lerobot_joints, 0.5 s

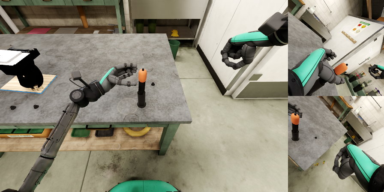R joints 58 81 -35 122 78 -72 24, 472 -289 281, 1 0 -100, 97 26 1, 0, tips 17 42 105, 19 50 106, 7 44 65, -10 42 57, -21 41 52. L joints 14 20 -13 103 99 -37 15, 522 36 205, 0 -100 1, -100 0 -8, 80, tips 15 1 125, 21 -94 125, 4 -94 125, -12 -95 121, -28 -96 106. Torso joints 243. Base. Camera 136 -1 531, 64 -1 -77, -1 -100 0
{"right_j1.pos": 58.1, "right_j2.pos": 80.5, "right_j3.pos": -35.3, "right_j4.pos": 122.2, "right_j5.pos": 78.3, "right_j6.pos": -72.3, "right_j7.pos": 24.2, "right_grip.pos": 0, "right_thumb_x.pos": 17.4, "right_thumb_y.pos": 41.6, "right_thumb_z.pos": 105.1, "right_index_x.pos": 19.5, "right_index_y.pos": 50.3, "right_index_z.pos": 106.3, "right_middle_x.pos": 6.8, "right_middle_y.pos": 44.2, "right_middle_z.pos": 64.7, "right_ring_x.pos": -10.2, "right_ring_y.pos": 42.4, "right_ring_z.pos": 57.0, "right_little_x.pos": -21.2, "right_little_y.pos": 41.1, "right_little_z.pos": 52.2, "left_j1.pos": 13.6, "left_j2.pos": 20.1, "left_j3.pos": -13.2, "left_j4.pos": 102.7, "left_j5.pos": 99.2, "left_j6.pos": -37.2, "left_j7.pos": 14.9, "left_grip.pos": 83, "left_thumb_x.pos": 14.9, "left_thumb_y.pos": 0.6, "left_thumb_z.pos": 124.7, "left_index_x.pos": 20.6, "left_index_y.pos": -94.5, "left_index_z.pos": 125.2, "left_middle_x.pos": 4.0, "left_middle_y.pos": -94.0, "left_middle_z.pos": 125.2, "left_ring_x.pos": -12.4, "left_ring_y.pos": -95.2, "left_ring_z.pos": 121.3, "left_little_x.pos": -27.7, "left_little_y.pos": -96.1, "left_little_z.pos": 106.4, "t1.pos": 243.3, "forward.pos": 0.0, "left.pos": 0.0, "turn_left.pos": 0.0}

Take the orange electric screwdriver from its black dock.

{"right_j1.pos": 58.1, "right_j2.pos": 80.5, "right_j3.pos": -35.3, "right_j4.pos": 122.2, "right_j5.pos": 78.3, "right_j6.pos": -72.3, "right_j7.pos": 24.2, "right_grip.pos": 0, "right_thumb_x.pos": 17.8, "right_thumb_y.pos": 43.9, "right_thumb_z.pos": 103.8, "right_index_x.pos": 19.9, "right_index_y.pos": 49.5, "right_index_z.pos": 106.1, "right_middle_x.pos": 6.8, "right_middle_y.pos": 43.7, "right_middle_z.pos": 65.1, "right_ring_x.pos": -10.5, "right_ring_y.pos": 41.7, "right_ring_z.pos": 57.9, "right_little_x.pos": -21.1, "right_little_y.pos": 41.0, "right_little_z.pos": 52.3, "left_j1.pos": 15.5, "left_j2.pos": 14.4, "left_j3.pos": -20.0, "left_j4.pos": 101.7, "left_j5.pos": 92.8, "left_j6.pos": -31.0, "left_j7.pos": 17.3, "left_grip.pos": 84, "left_thumb_x.pos": 15.0, "left_thumb_y.pos": 0.9, "left_thumb_z.pos": 124.7, "left_index_x.pos": 20.6, "left_index_y.pos": -94.5, "left_index_z.pos": 125.2, "left_middle_x.pos": 4.0, "left_middle_y.pos": -94.5, "left_middle_z.pos": 125.2, "left_ring_x.pos": -12.5, "left_ring_y.pos": -95.7, "left_ring_z.pos": 121.4, "left_little_x.pos": -27.3, "left_little_y.pos": -95.1, "left_little_z.pos": 106.7, "t1.pos": 243.2, "forward.pos": 0.0, "left.pos": -0.3, "turn_left.pos": 0.0}
